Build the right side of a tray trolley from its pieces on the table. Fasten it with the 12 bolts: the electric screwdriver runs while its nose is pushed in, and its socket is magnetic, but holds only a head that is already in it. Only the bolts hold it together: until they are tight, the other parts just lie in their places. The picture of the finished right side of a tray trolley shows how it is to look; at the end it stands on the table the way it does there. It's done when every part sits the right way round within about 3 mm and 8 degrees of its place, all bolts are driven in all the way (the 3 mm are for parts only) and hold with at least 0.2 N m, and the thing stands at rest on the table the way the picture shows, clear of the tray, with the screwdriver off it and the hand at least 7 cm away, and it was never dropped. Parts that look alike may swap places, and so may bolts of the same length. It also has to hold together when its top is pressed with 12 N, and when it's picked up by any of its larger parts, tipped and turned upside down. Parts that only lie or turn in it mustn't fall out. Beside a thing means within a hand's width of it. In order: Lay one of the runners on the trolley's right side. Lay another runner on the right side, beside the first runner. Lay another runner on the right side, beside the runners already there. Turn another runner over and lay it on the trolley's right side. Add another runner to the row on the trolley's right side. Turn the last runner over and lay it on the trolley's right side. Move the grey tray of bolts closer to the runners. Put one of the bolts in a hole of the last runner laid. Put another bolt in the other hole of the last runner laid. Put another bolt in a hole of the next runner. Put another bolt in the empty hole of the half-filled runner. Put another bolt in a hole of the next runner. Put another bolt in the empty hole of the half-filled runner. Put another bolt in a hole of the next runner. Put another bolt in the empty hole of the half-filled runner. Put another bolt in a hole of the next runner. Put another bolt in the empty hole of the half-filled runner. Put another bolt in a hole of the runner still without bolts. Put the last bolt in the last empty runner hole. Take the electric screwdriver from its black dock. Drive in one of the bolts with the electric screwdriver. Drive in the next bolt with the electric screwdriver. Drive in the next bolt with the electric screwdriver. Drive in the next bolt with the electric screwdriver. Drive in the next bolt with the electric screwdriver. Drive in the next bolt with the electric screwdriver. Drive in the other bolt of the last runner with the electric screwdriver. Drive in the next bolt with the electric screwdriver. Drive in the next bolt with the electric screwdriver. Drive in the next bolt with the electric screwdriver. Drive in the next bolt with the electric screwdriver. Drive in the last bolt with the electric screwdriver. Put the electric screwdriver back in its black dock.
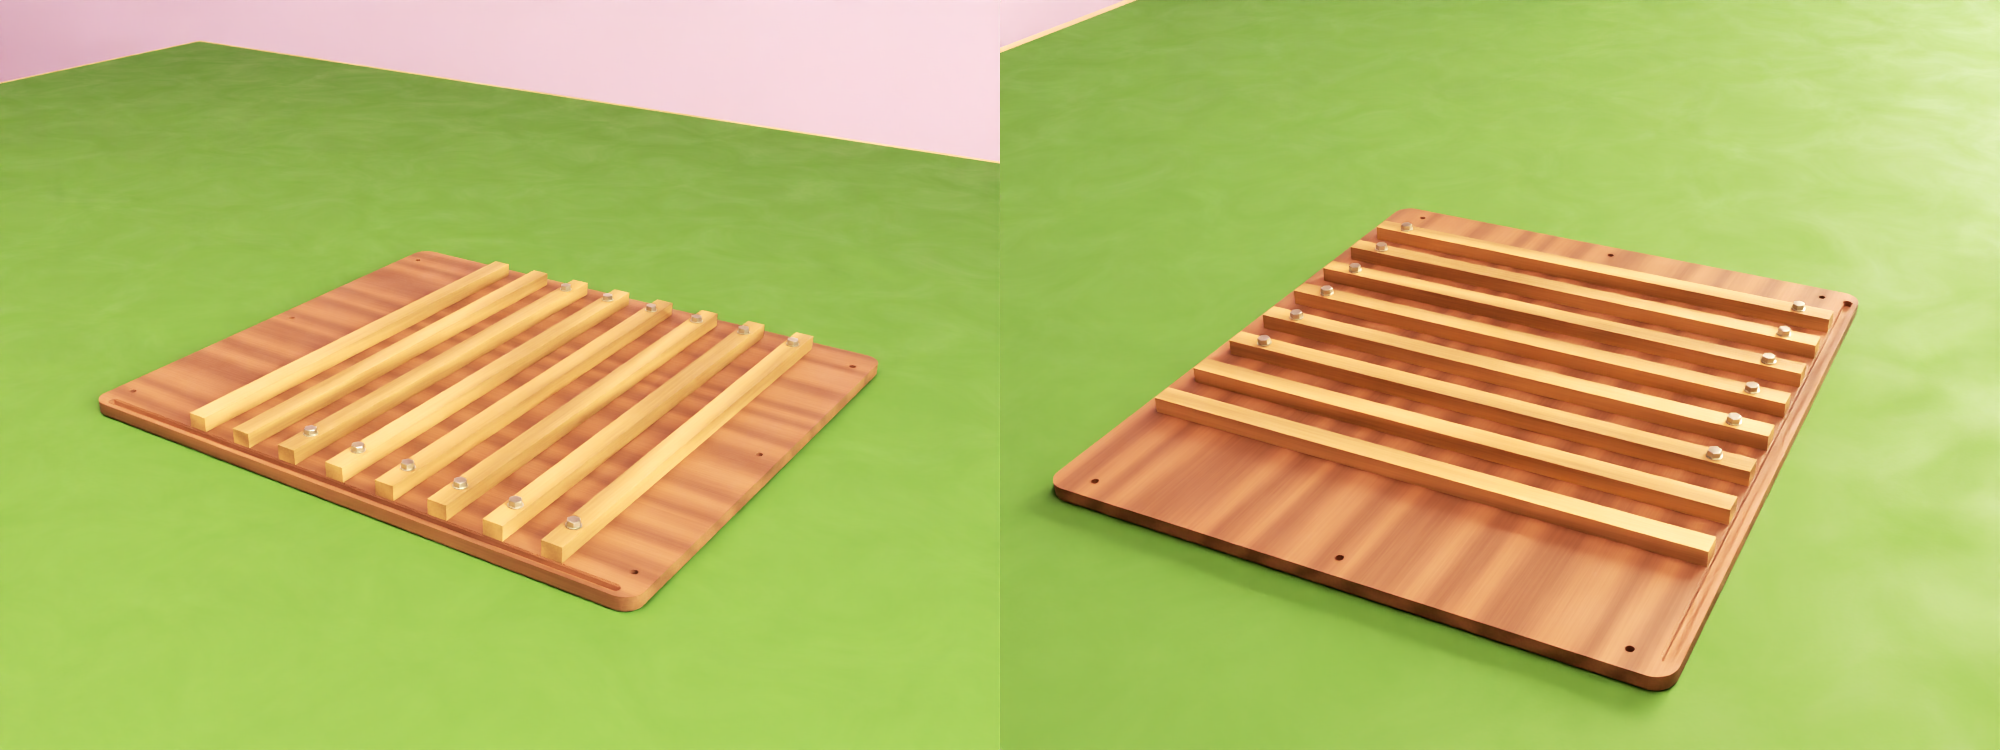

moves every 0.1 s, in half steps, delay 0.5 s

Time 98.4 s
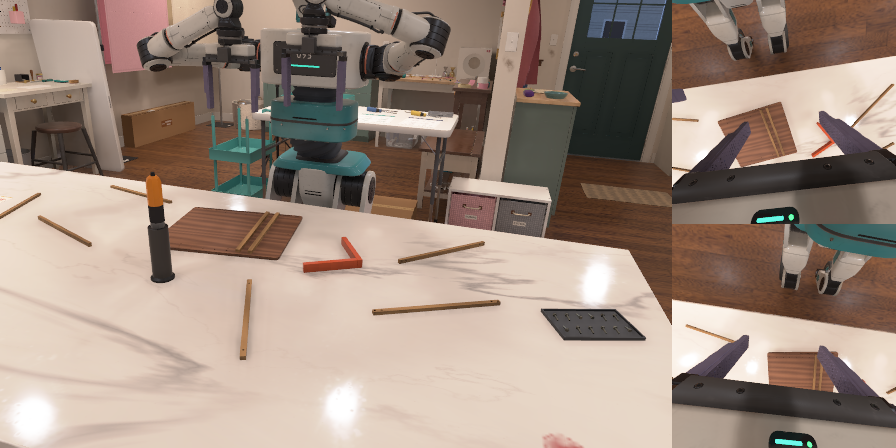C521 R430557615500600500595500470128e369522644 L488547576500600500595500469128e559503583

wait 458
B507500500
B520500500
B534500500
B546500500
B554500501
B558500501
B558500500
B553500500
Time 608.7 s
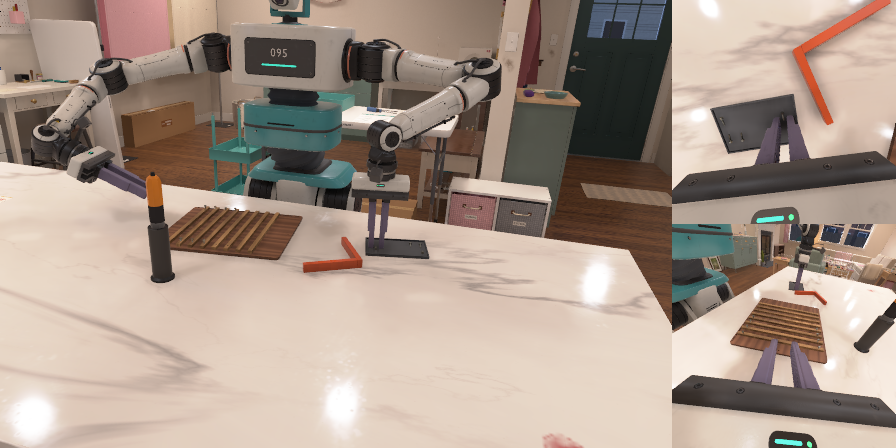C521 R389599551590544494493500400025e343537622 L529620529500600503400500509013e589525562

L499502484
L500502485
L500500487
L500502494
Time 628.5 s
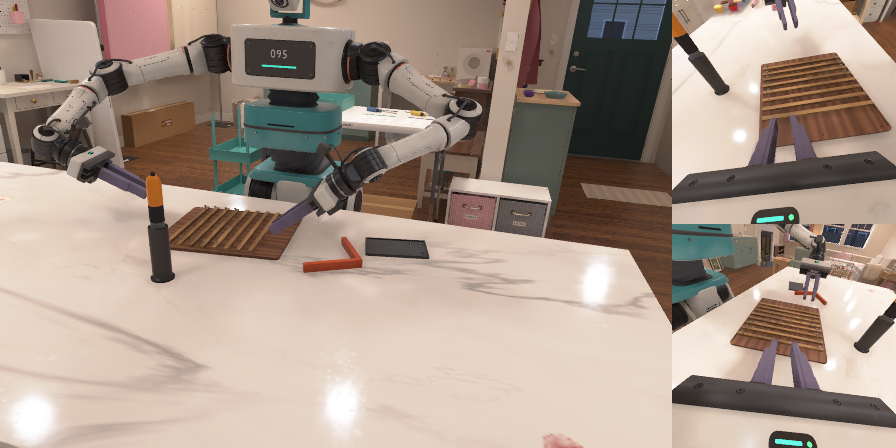C521 R389599551590544494493500400025e343538622 L472608523424564513516500599024e581546558

L614506508497498465500
L616506507497498465500
L614504510495498466500
L611504513495498464500
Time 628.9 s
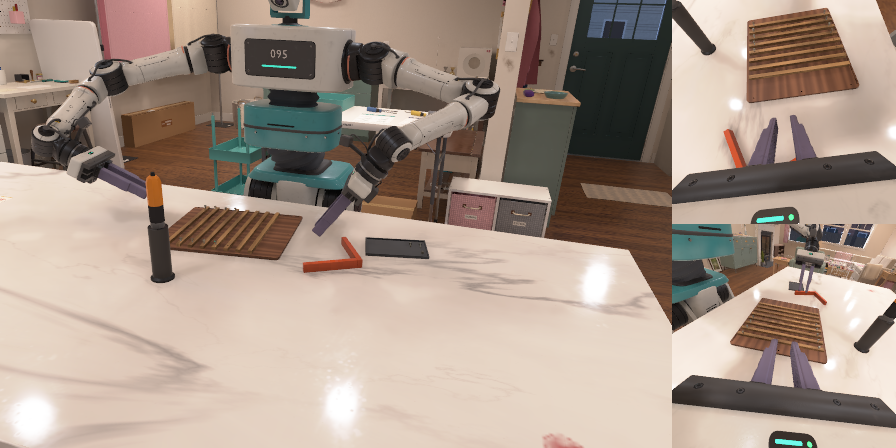C521 R389599551590544494493500400025e343538622 L497610526443582509514499599024e591535567

L614506514495498464500
L609510512496498468500
L592520506498498473500
L564528503500498479500
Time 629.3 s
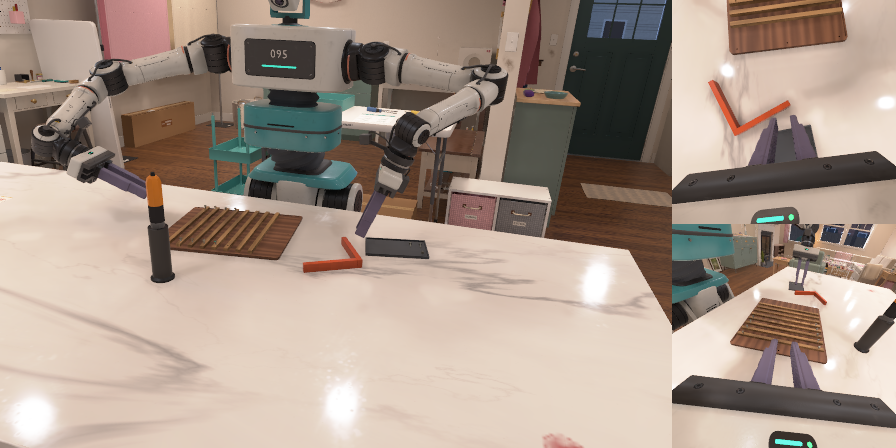C521 R389599551590544494493500400025e343538622 L525611528469595505512499599024e599526577

L532526500
L508522499
L499516498
L499512498
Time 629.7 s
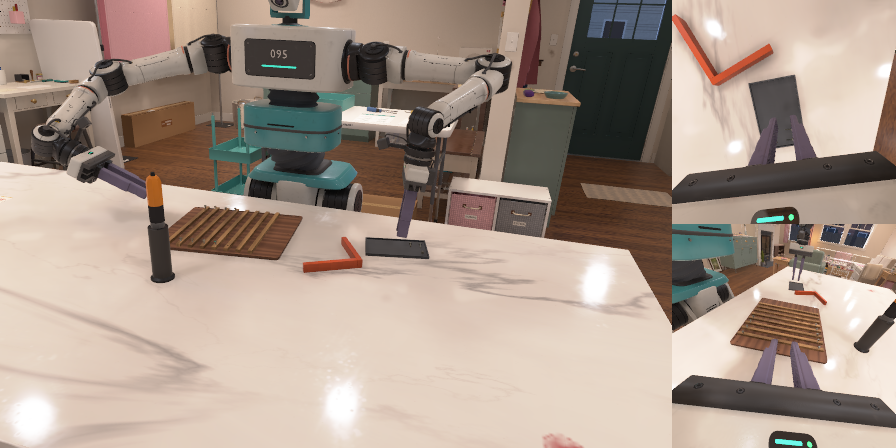C521 R389599551590544494493500400025e343538622 L547613531491600501510500600024e601522583

L500512500
L501510502
L500504500
hold
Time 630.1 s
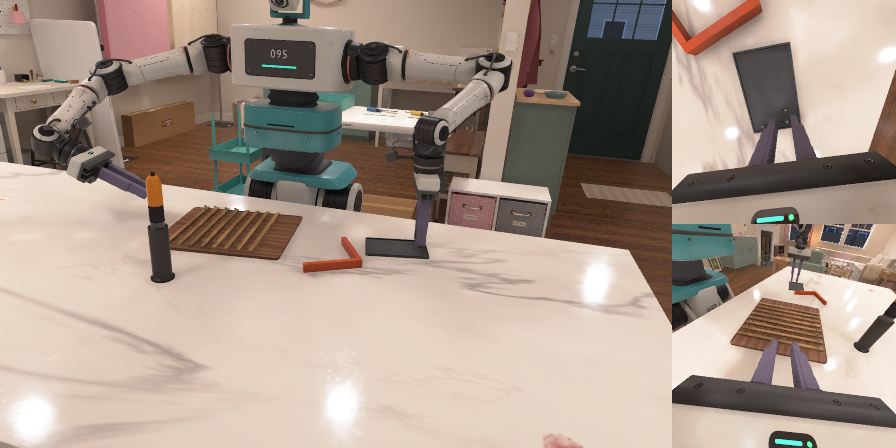C521 R389599551590544494493500400025e343538622 L556619531500600500509500600024e601523583

hold
hold
hold
hold
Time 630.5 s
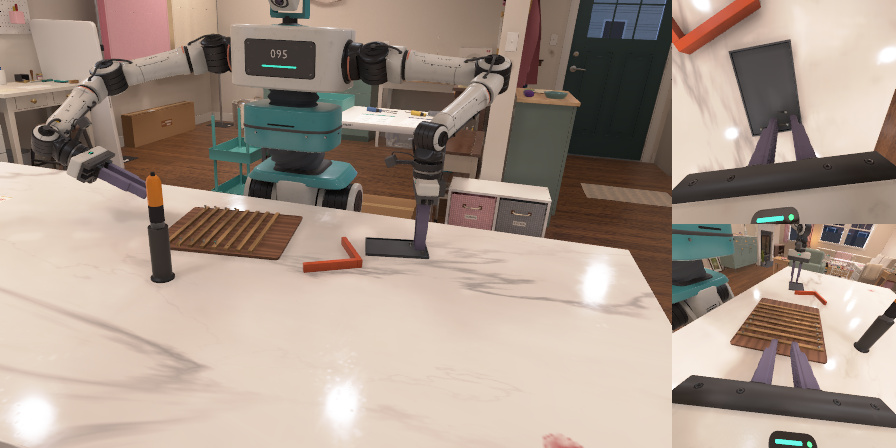C521 R389599551590544494493500400025e343538622 L556621531500600500509500600024e601523582

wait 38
L500502500500500500490
hold
hold
hold
hold
L500502500
hold
L500492500500498500497
L497480499
L481478492500480500500
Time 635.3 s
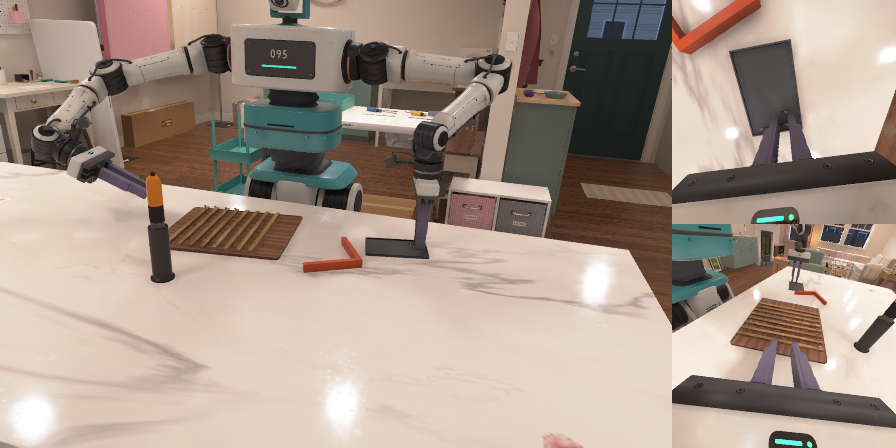C521 R389599551590544494493500400025e343538622 L556621531500600500509500600017e601523582

L459490484500456500500
L452500480500446500500
L456504480500448500500
L471508488500466500500
L488514495498486501500e493502485
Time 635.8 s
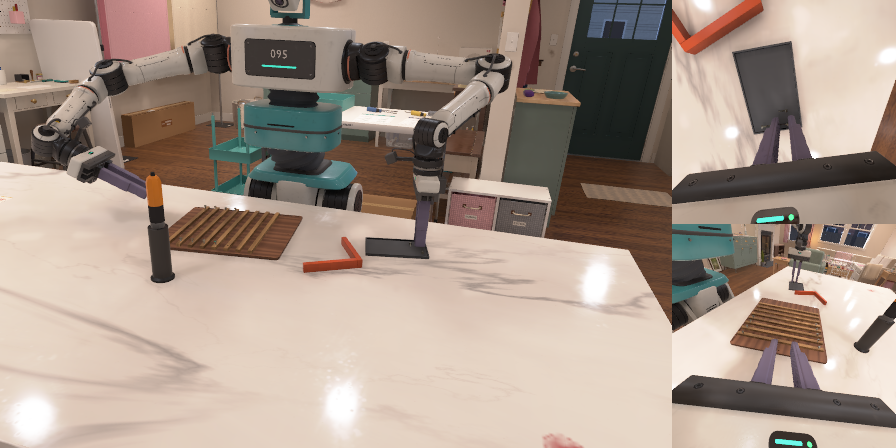C521 R389599551590544494493500400025e343538622 L555618530500600500506500600017e601523583

L497514499
L499508498
hold
hold
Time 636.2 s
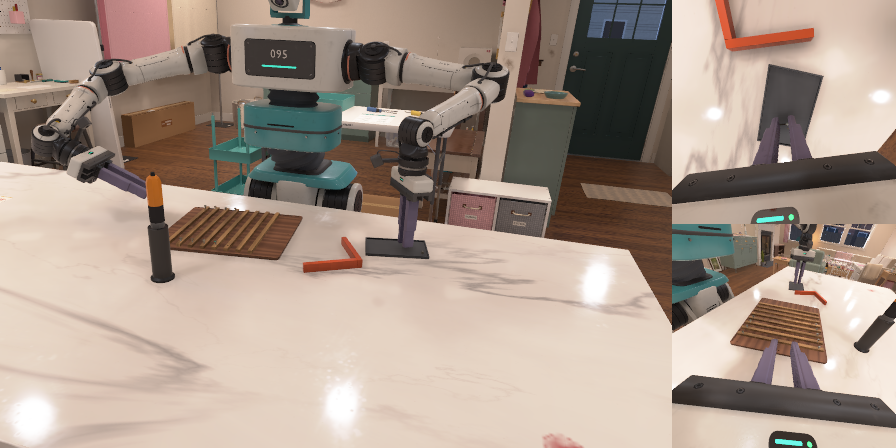C521 R389599551590544494493500400025e343538622 L545618526500600501468499595017e597529575

hold
hold
hold
hold
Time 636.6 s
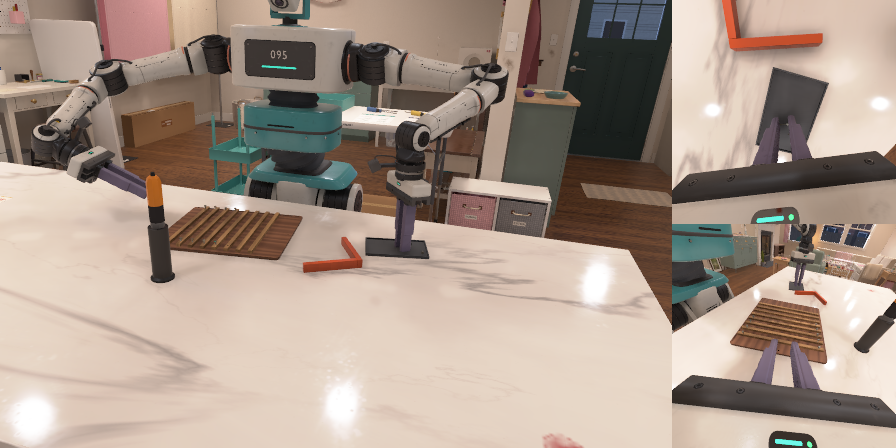C521 R389599551590544494493500400025e343538622 L545620526500600500466500594017e597528574

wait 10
L500500500502498499507
hold
L500500500500500500500
hold
hold
L498484501500502500500
L498462501500504500490
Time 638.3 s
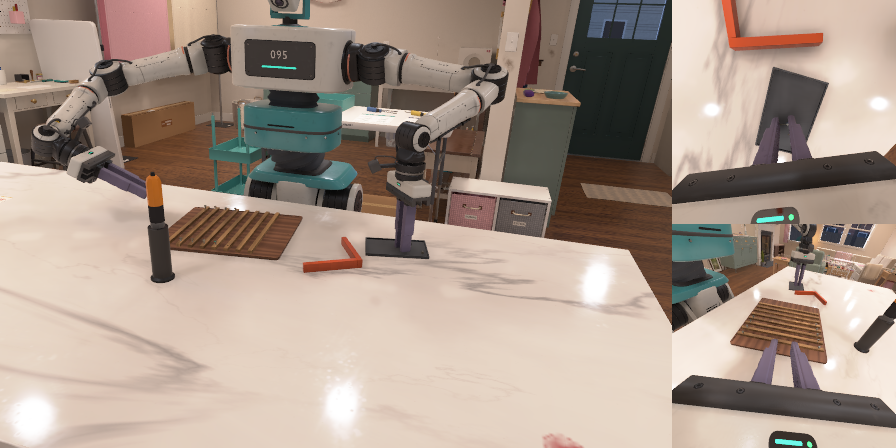C521 R389599551590544494493500400025e343538622 L545620526500600500466500594017e597528574

L501458502500524500500
L501470504499554498500
L499484504499572498500
L499494504499578498500
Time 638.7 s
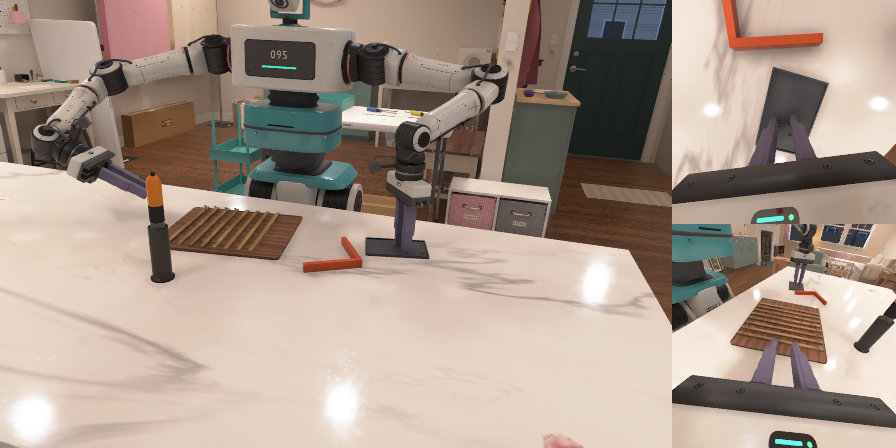C521 R389599551590544494493500400025e343538622 L545620526500600500466500594024e597528574

L497500505499580498500
L497500505499580498500
L500500506499580498500
L500500506499580498500
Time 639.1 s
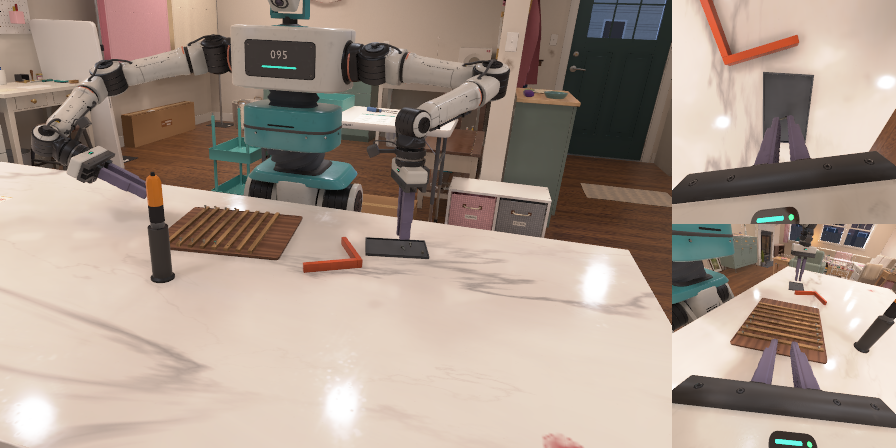C521 R389599551590544494493500400025e343538622 L544612527501600499501501600014e598526576

L500500506499580498500
L501500504499578498500
L501512504499560498500
L501530504499532498500
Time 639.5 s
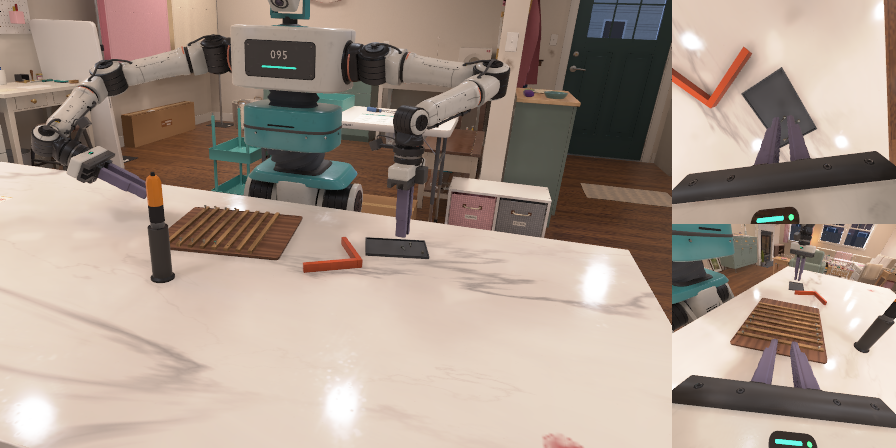C521 R389599551590544494493500400025e343538622 L544612528501600498558501581014e599526577

L499532503502512499500
L500520500
L499508498
hold
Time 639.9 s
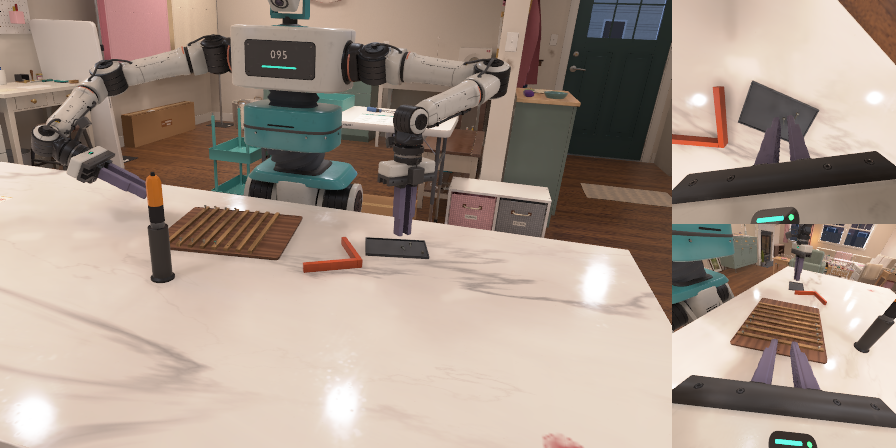C521 R389599551590544494493500400025e343538622 L544612529501600497591500543014e599525578

hold
L500500500
hold
hold
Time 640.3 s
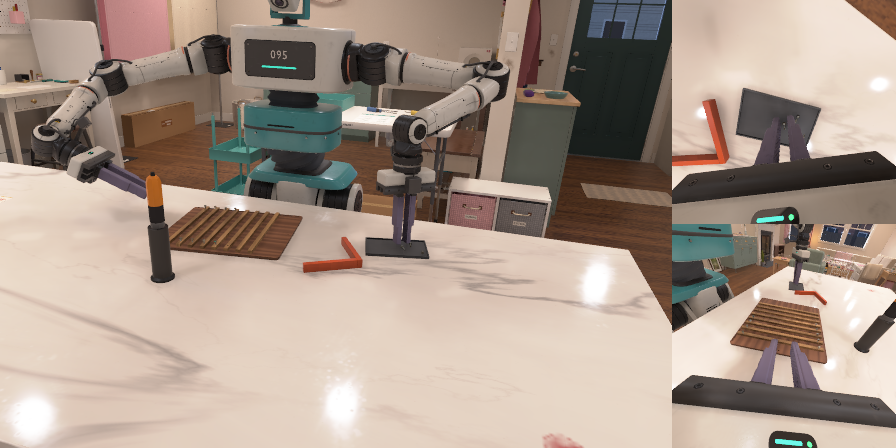C521 R389599551590544494493500400025e343538622 L544618529501600497594500534014e599527577

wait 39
L500504500
L500508500
L500510500
L500508500
L500508500
L500508500
hold
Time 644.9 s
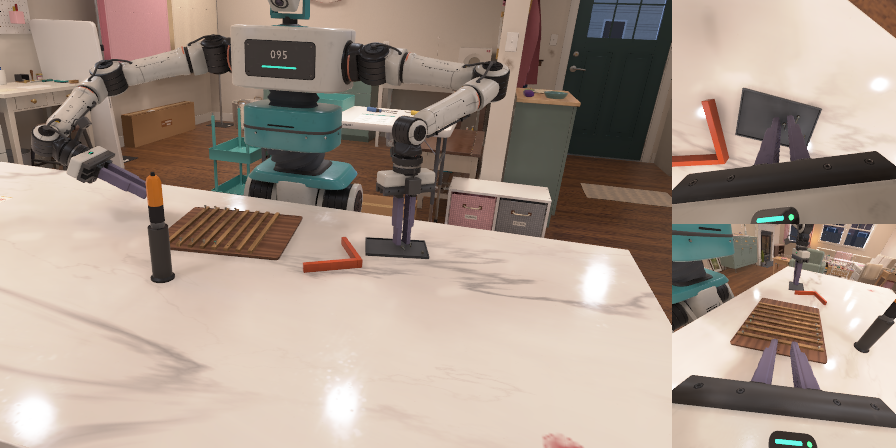C521 R389599551590544494493500400025e343538622 L544619529501600497594500534014e598527577

hold
hold
hold
hold
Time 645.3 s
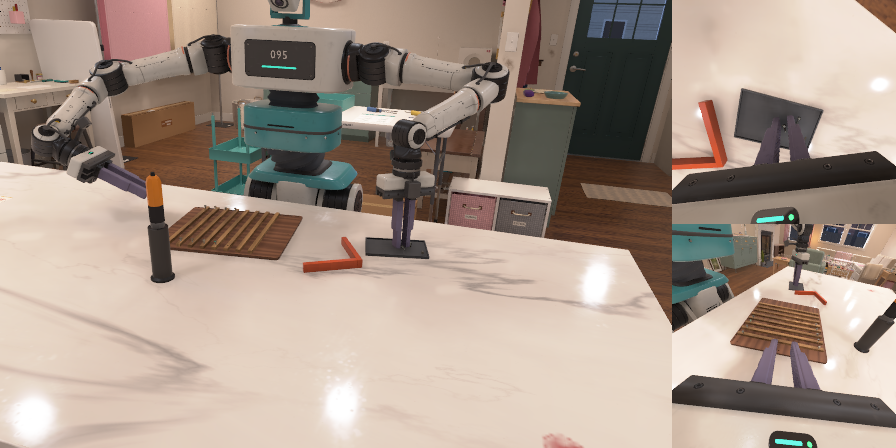C521 R389599551590544494493500400025e343538622 L544620530501600497594500534014e598528576

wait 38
L500500500500500500486
hold
hold
hold
hold
hold
L500498500
L496478501
L489456504503498503500
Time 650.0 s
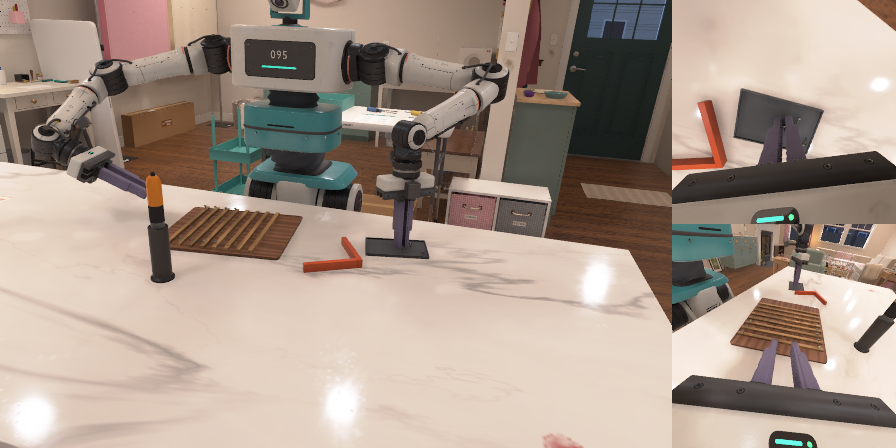C521 R389599551590544494493500400025e343538622 L544620529501600497594500534006e598528576

L458458520512492511500
L424474537521486519500
L403486546526484523500
L399492547529482526500
L398496549529482526500e477516467
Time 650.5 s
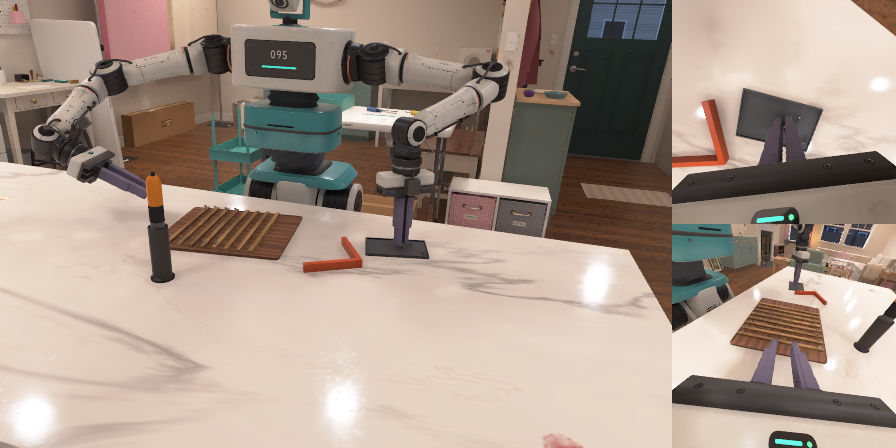C521 R389599551590544494493500400025e343538622 L543616530500600498594500535006e599527577

L399496551529482526500
L399492551529482526500
L401490551529482526500
L399486547527482527500
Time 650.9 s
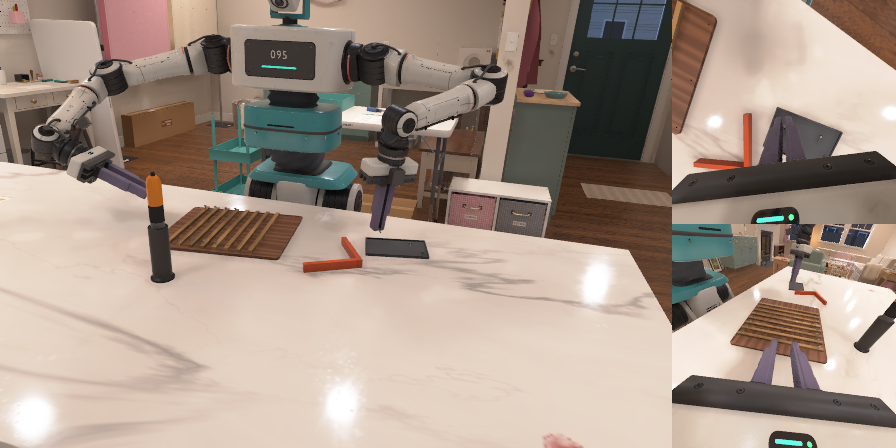C521 R389599551590544494493500400025e343538622 L527612538486598513589507544006e596529573

L399486547527482527500
L399488545527482527500
L400488542529482524500
L401490540529482524500e472538484
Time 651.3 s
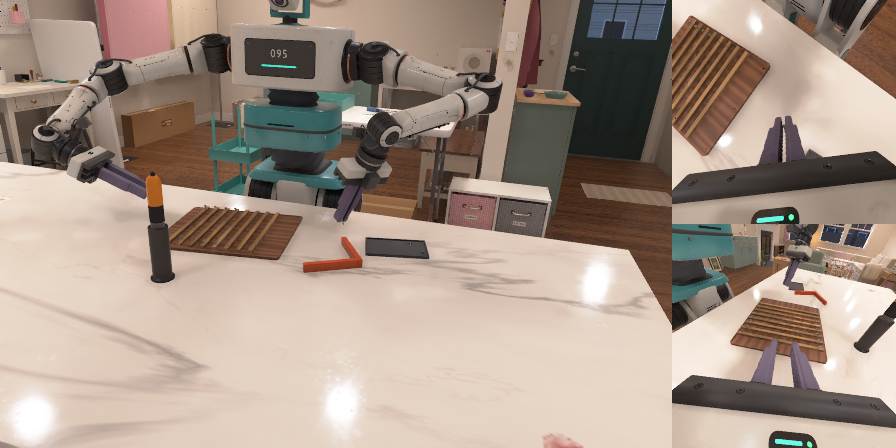C521 R389599551590544494493500400025e343538622 L504610549465589531580511558006e591533567

L401492540527482527500
L400490542527482527500
L400486542527482525500
L401486540527482525500
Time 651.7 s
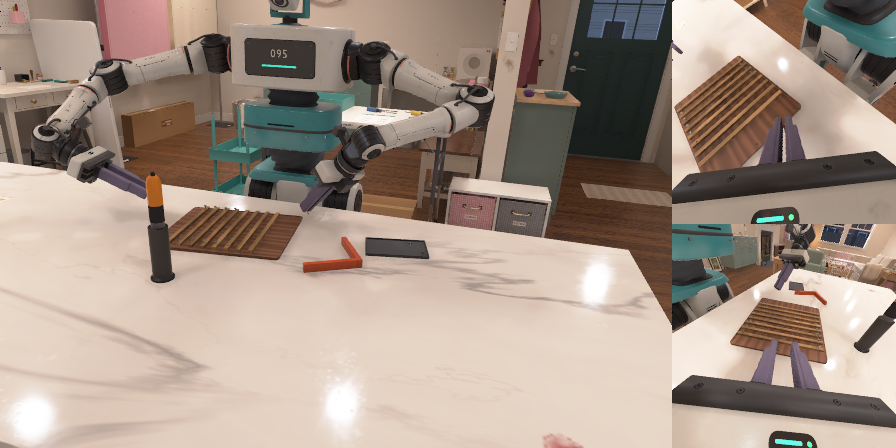C521 R389599551590544494493500400025e343538622 L482607559445572542569512571006e586540562

L407492536527482525500
L435516525519486519500
L466542513509492510500
L487540504
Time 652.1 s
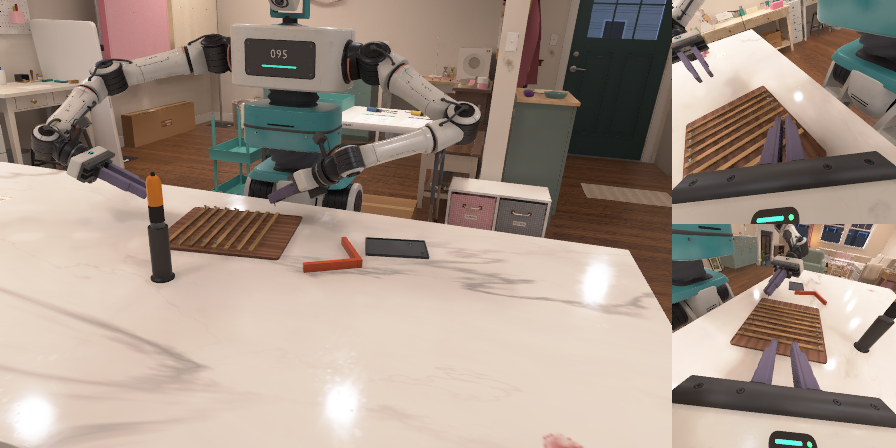C521 R389599551590544494493500400025e343538622 L460605568427549547557507582006e579550560

L498526501e494506502
L504516499
L502512499
hold
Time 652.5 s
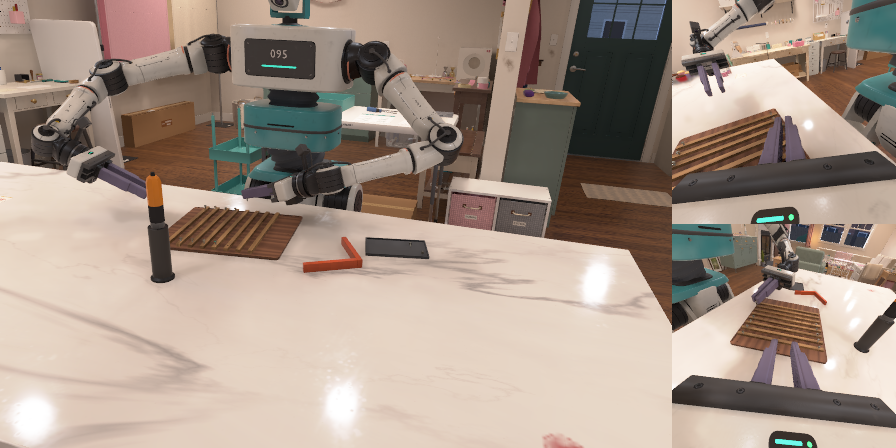C521 R389599551590544494493500400025e343538622 L443606575416529545548500588006e570564562

L500502500
hold
hold
hold
